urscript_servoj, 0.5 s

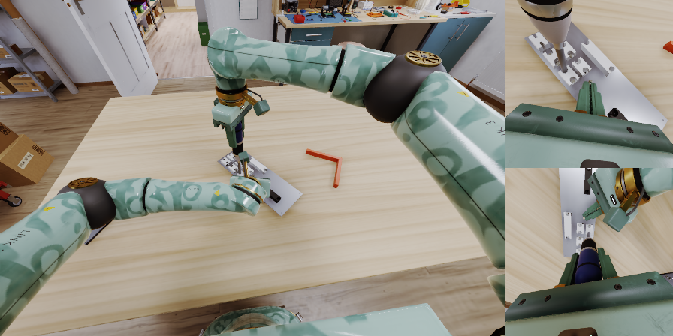R joints 105 8 -92 71 129 -109 42, 563 -11 179, 1 -1 -100, -83 55 -1, 33. L joints 75 10 -98 99 43 -92 -64, 524 -52 23, 69 -16 -70, -23 -97 0, 2. Torso joints 251. Base. Camera 180 -9 519, 62 -8 -78, -12 -99 0
servoj([1.8303, 0.1322, -1.6013, 1.2344, 2.2444, -1.9093, 0.7289]) # right
rq_move(179) # right
servoj([1.3015, 0.1692, -1.7175, 1.7198, 0.7486, -1.6029, -1.1234]) # left
rq_move(251) # left
set_torso([0.251])
set_base([0.000, 0.000, 0.0000])

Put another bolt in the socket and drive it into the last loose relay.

servoj([1.8757, 0.1290, -1.5942, 1.2256, 2.2998, -1.9489, 0.7431]) # right
rq_move(202) # right
servoj([1.3029, 0.1729, -1.7165, 1.7230, 0.7546, -1.6028, -1.1258]) # left
rq_move(255) # left
